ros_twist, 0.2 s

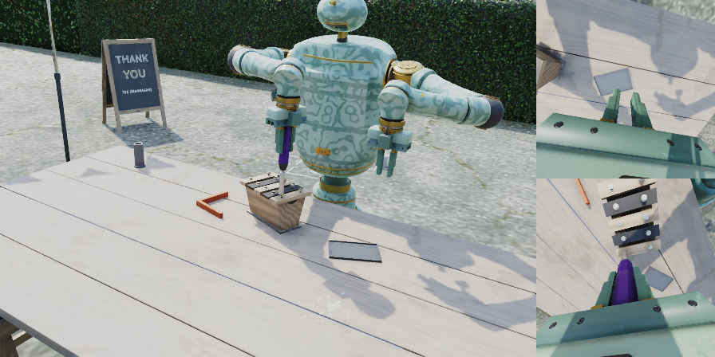R 517 40 276, 1 -1 -100, -93 37 -1, 28. L 418 310 239, 0 0 -100, 1 100 0, 20. Base. Camera 1628 649 692, -80 -47 -38, -52 85 4

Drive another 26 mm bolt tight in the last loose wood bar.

right_twist: {linear: {x: 0.000, y: 0.000, z: 0.000}, angular: {x: 0.00, y: 0.00, z: 0.00}}
right_gripper: {position: 0.000}
left_twist: {linear: {x: 0.000, y: 0.000, z: 0.000}, angular: {x: 0.00, y: 0.00, z: 0.00}}
left_gripper: {position: 0.020}
cmd_vel: {linear: {x: 0.000, y: 0.000}, angular: {z: 0.00}}
